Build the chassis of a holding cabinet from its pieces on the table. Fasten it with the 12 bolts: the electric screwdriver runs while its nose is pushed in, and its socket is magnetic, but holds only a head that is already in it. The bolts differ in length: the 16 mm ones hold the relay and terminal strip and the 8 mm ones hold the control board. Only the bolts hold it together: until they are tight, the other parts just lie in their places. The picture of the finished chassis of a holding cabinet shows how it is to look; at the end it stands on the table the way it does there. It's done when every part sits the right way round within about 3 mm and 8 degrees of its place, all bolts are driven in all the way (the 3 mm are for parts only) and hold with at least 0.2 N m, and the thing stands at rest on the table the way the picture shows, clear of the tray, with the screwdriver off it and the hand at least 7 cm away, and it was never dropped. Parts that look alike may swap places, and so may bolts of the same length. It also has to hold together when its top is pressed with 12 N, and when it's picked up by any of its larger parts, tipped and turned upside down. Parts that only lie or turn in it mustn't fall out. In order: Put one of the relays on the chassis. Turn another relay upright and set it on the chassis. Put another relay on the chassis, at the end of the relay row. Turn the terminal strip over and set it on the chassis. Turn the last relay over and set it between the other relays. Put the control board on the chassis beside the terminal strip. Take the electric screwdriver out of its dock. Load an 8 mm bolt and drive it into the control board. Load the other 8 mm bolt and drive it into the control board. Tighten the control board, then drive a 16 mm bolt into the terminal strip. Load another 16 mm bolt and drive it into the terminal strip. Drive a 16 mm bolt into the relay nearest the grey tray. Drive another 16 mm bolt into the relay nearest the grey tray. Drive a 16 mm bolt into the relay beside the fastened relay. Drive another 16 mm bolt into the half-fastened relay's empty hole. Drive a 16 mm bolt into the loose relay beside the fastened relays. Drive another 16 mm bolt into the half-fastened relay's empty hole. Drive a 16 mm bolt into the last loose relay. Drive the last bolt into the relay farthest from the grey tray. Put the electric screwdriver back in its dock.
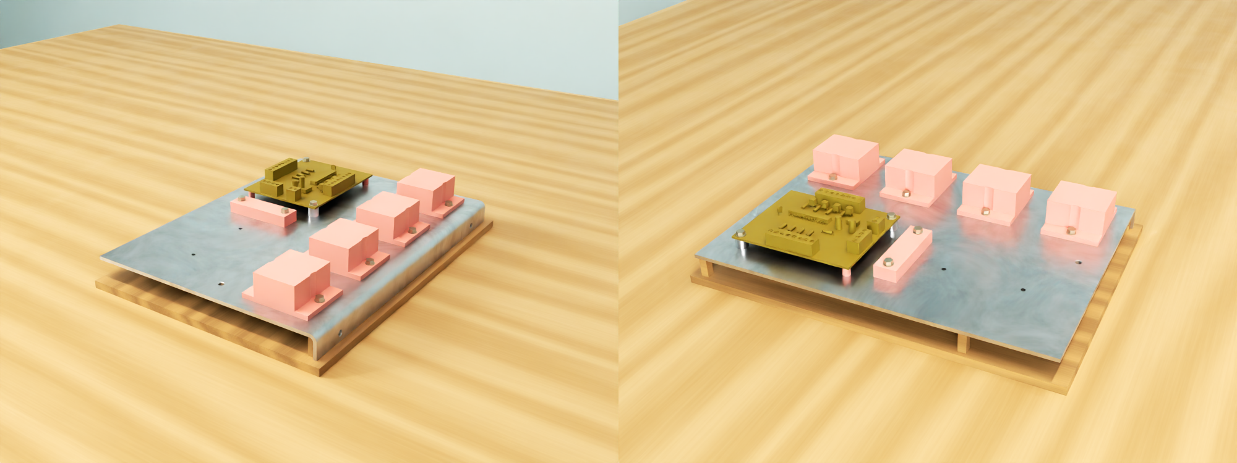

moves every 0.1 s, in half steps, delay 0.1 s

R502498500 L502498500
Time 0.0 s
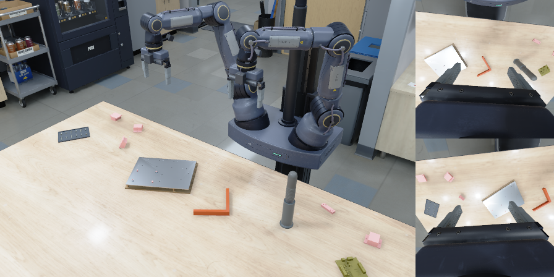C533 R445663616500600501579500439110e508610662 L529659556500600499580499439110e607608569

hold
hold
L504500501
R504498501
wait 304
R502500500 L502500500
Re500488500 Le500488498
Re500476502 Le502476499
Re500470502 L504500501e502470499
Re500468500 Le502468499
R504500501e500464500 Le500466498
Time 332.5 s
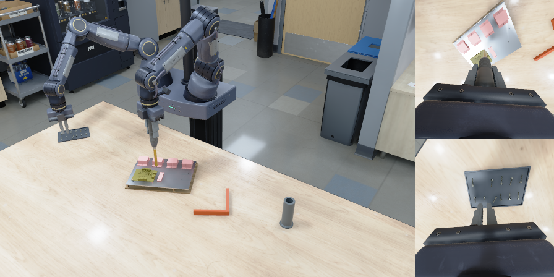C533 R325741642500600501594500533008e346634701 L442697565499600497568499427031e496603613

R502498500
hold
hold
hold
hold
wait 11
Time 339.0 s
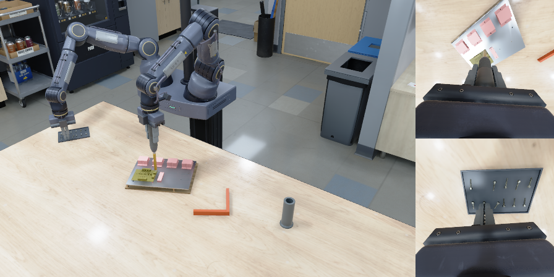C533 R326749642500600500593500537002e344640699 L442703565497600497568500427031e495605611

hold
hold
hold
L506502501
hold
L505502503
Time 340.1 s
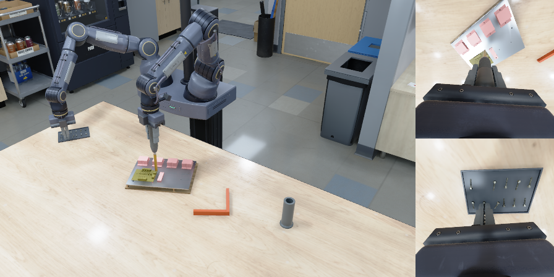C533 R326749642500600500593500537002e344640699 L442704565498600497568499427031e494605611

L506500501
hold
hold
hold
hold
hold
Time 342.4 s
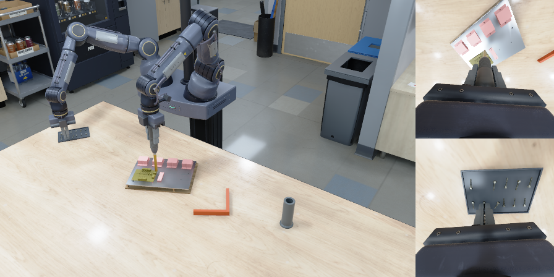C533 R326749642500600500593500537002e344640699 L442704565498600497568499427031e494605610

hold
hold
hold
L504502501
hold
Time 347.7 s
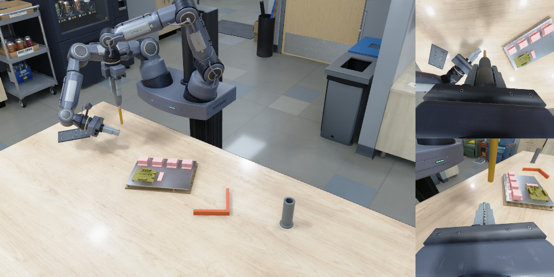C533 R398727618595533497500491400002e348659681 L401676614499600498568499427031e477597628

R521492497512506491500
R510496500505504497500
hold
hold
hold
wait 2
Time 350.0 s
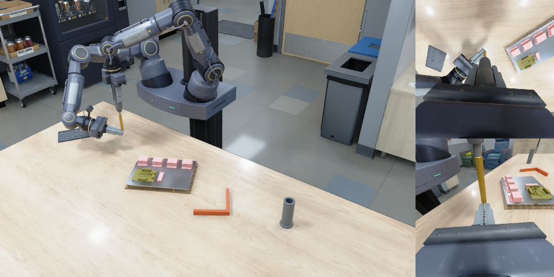C533 R401726617596527496496500400002e349661680 L400685615499600498568499427031e474599626

L502512499
L502512499
L502510500
R501494502499500494500 L501508502
R503492503500500484500
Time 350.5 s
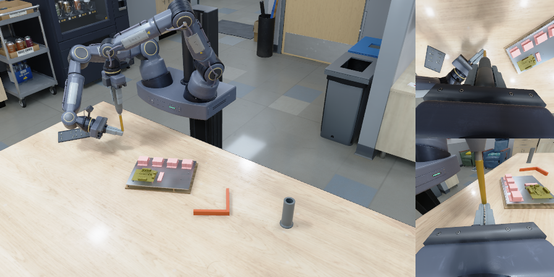C533 R401726616596528496495500400002e349660680 L400687615499600498568499427031e473599625

R506492501498498475500
R506492501498498473500
R506492501498500473500
R506492501498500475500
R502498500501500504500 L501496502500500500500
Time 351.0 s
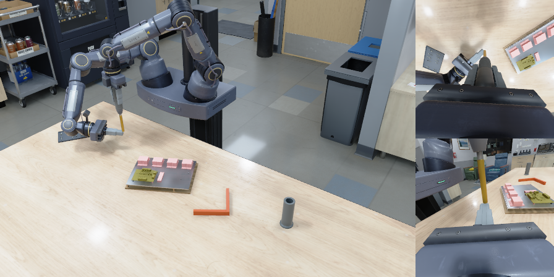C533 R401726617599510496496500400000e348671680 L400687614500600497568497427031e473599626

hold
L503500505
hold
hold
R502496500498500500517
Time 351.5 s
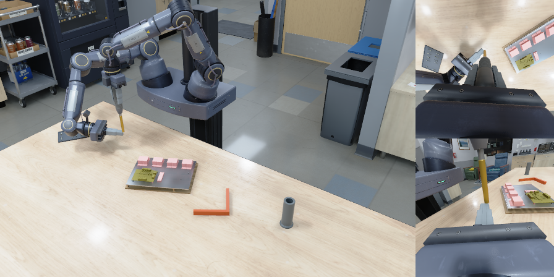C533 R401727617599512496496501400000e348670680 L401687614501600496568496427031e473599626

hold
hold
hold
hold
hold
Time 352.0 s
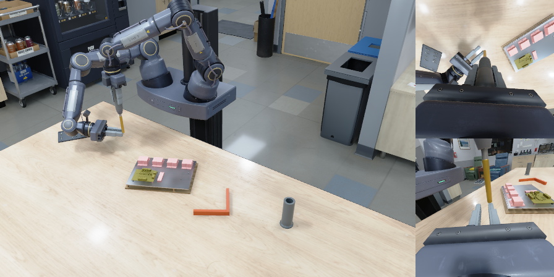C533 R401726617599512496496500400016e348670680 L401687614501600494568495427031e473599626

hold
R502498499
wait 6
R498496500 L500498508
R492498500502502500500 L500496508
R478500505507504506500 L503490507
R465504510513506515503 L506486501
R451508524523508526503 L506484481504500501500
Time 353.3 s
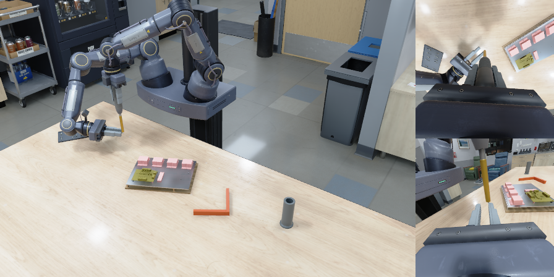C533 R399726617599513495495502400017e348669680 L400686615500600496568497427031e473599626

R440510535531510536495 L510486465
R430512545541516546500 L517494446
R425512548547522556491 L522504431
R421512549546526560500 L525512418
R420512551542530559500 L527514410500500502500
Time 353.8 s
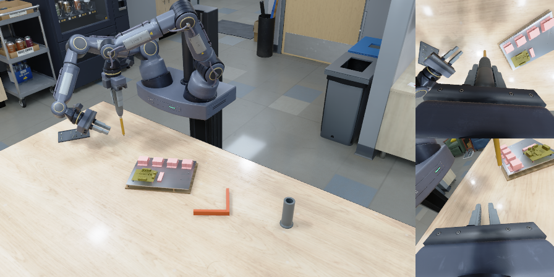C533 R381729627586551493476528407011e348646686 L404685603500600498568498427031e476600622

R415512554539538560500 L529516404
R409508557538544566500 L529516402500500502500
R407506554532546565500 L529520400
R415504548523546561503 L529520402500500502500
R422510545518542556500e548458487 L529522404
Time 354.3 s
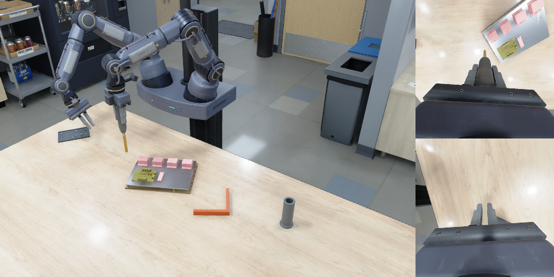C533 R358732641541591495427529438011e361620689 L411690576499600498568499427031e478607613

R440518539514534544500 L526522416
R453524532509526533500 L523520429500500500500
R471524520505516522503 L518514449
R485524513503510513495 L514510466500500502500
R497520505 L510506484
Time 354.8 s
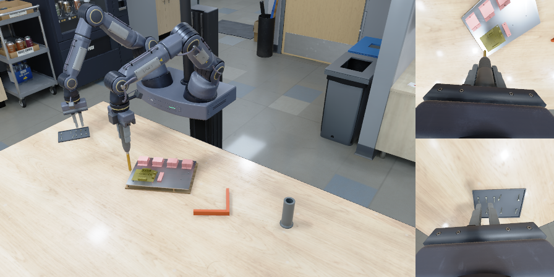C533 R342737650503600499406502465015e370614684 L417696554498600499568500427031e477616604

R501512502 L503502495
R501504502500500502504
L502496500
hold
hold
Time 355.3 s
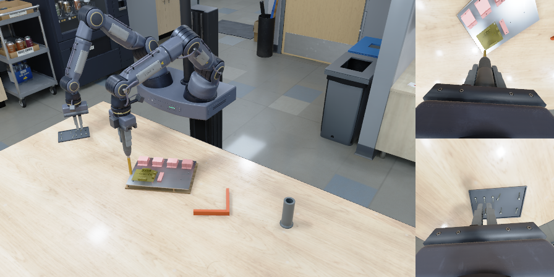C533 R341740651500600500406500467007e370616682 L419698552498600499568501427031e477618602

hold
hold
hold
hold
hold
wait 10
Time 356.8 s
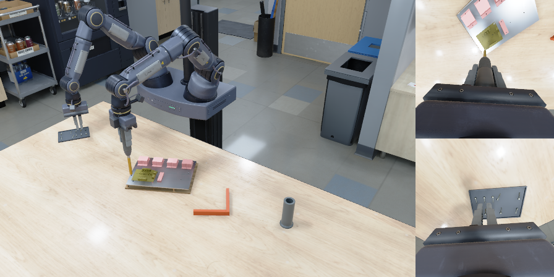C533 R341740651500600500406500467008e370616682 L419698552498600499568501427031e477618602

hold
R501500502 L501500502
R501504502 L504506501
R501510502 L506512501
R500518502502502499500 L505518503
R500526502 L505518503
R500528502 L503512503
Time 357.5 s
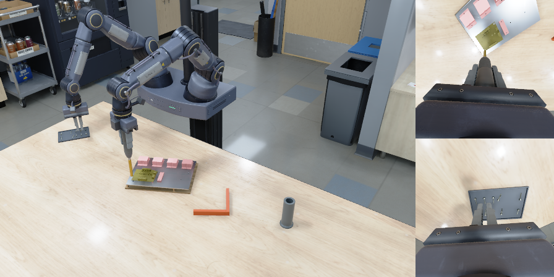C533 R341743651501600501405501468008e369618681 L419701552498600499568501427031e477618602

R500522500 L503506503
R502516500 L503508503
R502512500 L503510503
R502508500
L501506502
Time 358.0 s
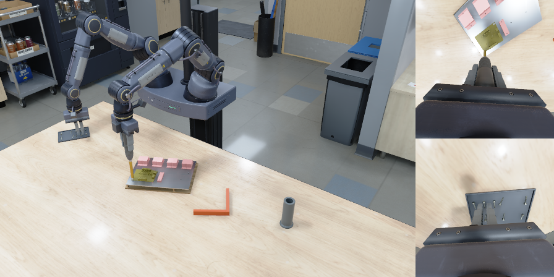C533 R341749651501600501405501468008e368622678 L420703552497600499568501427031e477619601

R502502500
hold
hold
hold
hold
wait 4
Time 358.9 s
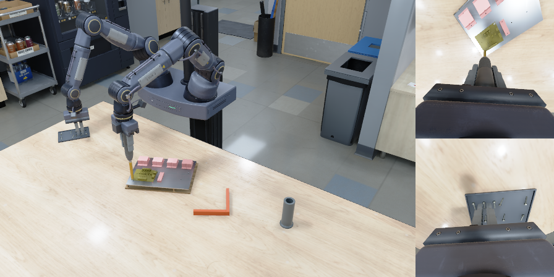C533 R341749651501600501405501468008e368622678 L420703552497600499568501427031e477619601

hold
hold
R502500500 L502504499
L503506497
L502506499
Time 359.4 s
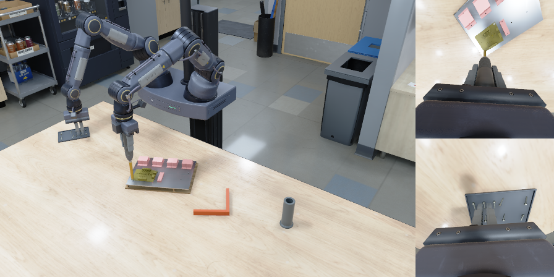C533 R341749651501600501405501468008e368622678 L420704552497600499568501427031e477619601

L504506501
R502500500500500500492
hold
L502504499
hold
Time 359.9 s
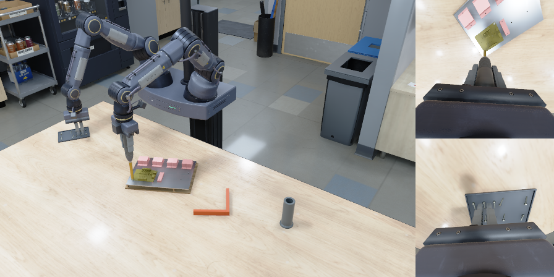C533 R341749651501600501405501468008e368622678 L420704552497600499568501427031e477619601

L502504499
hold
L504502501
hold
L505502503
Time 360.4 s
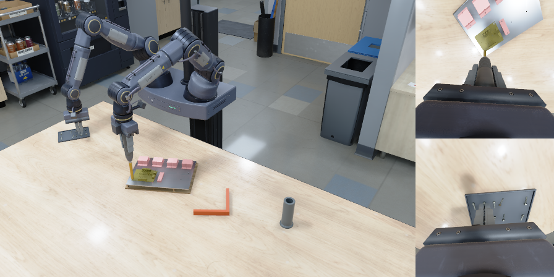C533 R341749651501600501405501468002e368622678 L420704551497600499568501427031e477620601

hold
L503504503
L501504502
hold
L502504500
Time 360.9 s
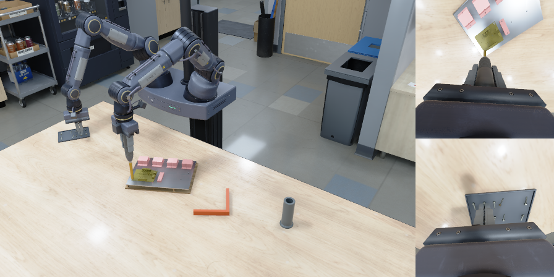C533 R341749651501600501405501468002e368622678 L420704551497600499568501427031e477619601

hold
hold
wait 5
L504504501
hold
hold
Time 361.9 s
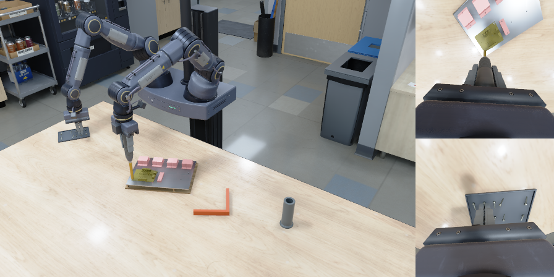C533 R341749651501600501405501468002e368622678 L420704551497600499568501427031e477619601

hold
hold
hold
hold
hold
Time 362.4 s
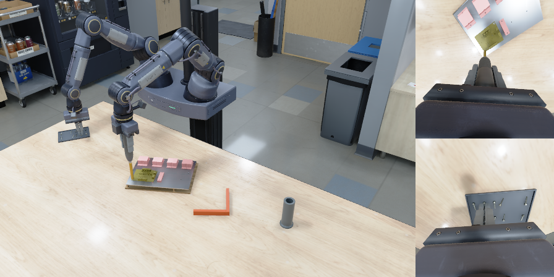C533 R341749651501600501405501468002e368622678 L420704551497600499568501427031e477619601

hold
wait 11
L501506502
L501508502
L501508502
L502508500
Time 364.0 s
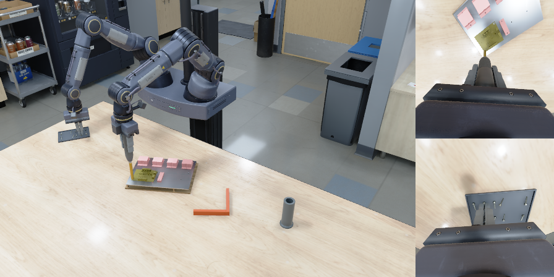C533 R341749651501600501405501468002e368622678 L420704551497600499568501427031e477620601

L502508500
hold
hold
hold
L503508503
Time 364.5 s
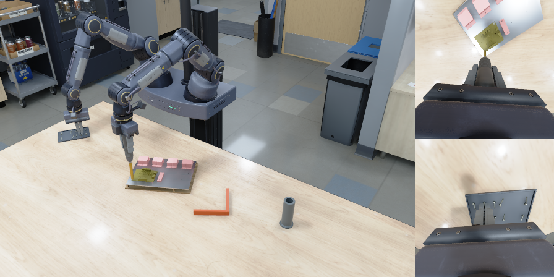C533 R341749651501600501405501468002e368622678 L419705551498600499568501427031e477620601

hold
L501506502
L501506502
hold
hold
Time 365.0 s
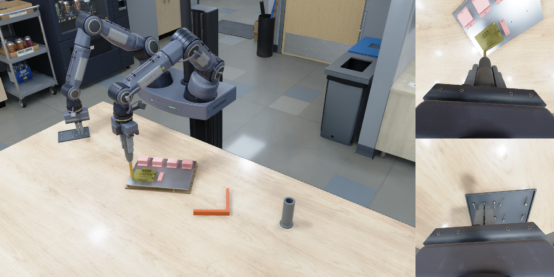C533 R341749651501600501405501468002e368622678 L419705551498600499568501427031e477620601

hold
hold
hold
hold
hold
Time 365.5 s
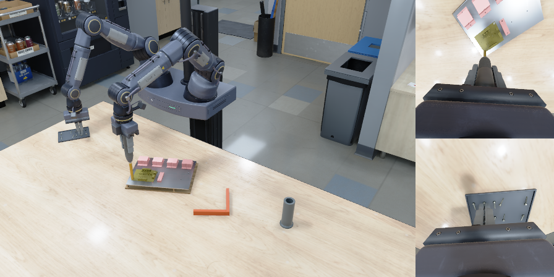C533 R341749651501600501405501468002e368622678 L419705551498600499568501427031e477620601

hold
L501506502
L503508503
hold
L503508503
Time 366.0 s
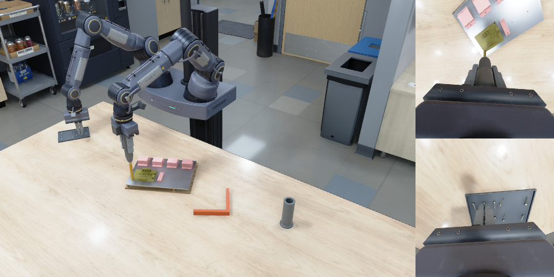C533 R341749651501600501405501468002e368622678 L419705551498600499569501427031e477620601

hold
hold
hold
hold
hold
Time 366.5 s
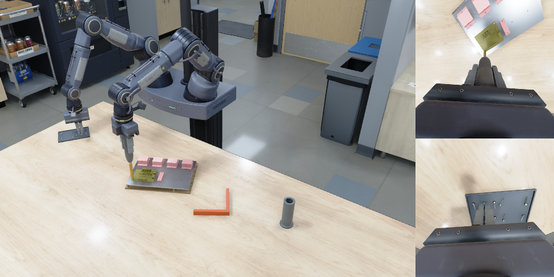C533 R341749651501600501405501468002e368622678 L420705551497600498568501427031e477620601

hold
L503506503
L503500503500496498500
L503494503500494498500
L503494503500494500500
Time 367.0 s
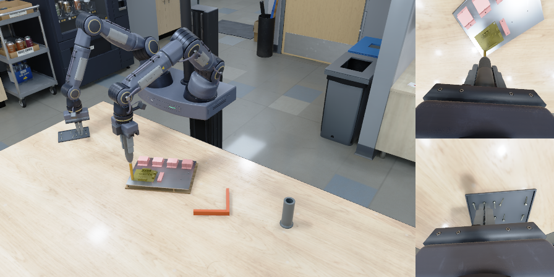C533 R341749651501600501405501468002e368622678 L419705551498600498569501428031e477619601

L504494501500494500500
L502492500
L502488500500500498500
L501486502
L501486504
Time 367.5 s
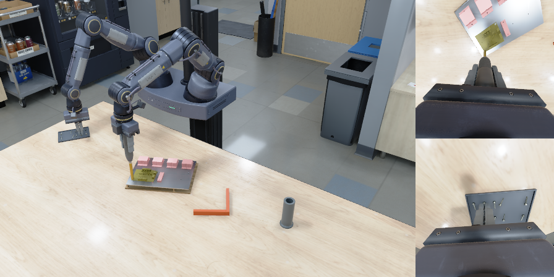C533 R341749651501600501405501468002e368622678 L420704551497600499572501430031e477619601

L501492504
hold
hold
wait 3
L501494502
L502490500
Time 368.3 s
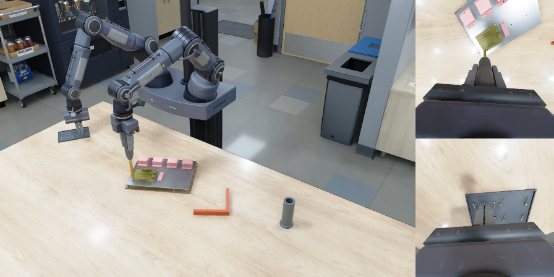C533 R341749651501600501405501468002e368622678 L420703552498600499571500430031e477618602

L505482503
L509476506
L522474513500502500500
L536476523
L553482535500504500500
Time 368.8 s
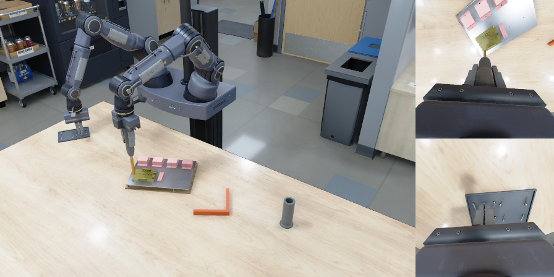C533 R341749651501600501405501468002e368622678 L422698553498600499571500430031e479615603

L566488544500504500500e560462524
L566490542500504500500
L557490536500504500500
L541492526
L527494517
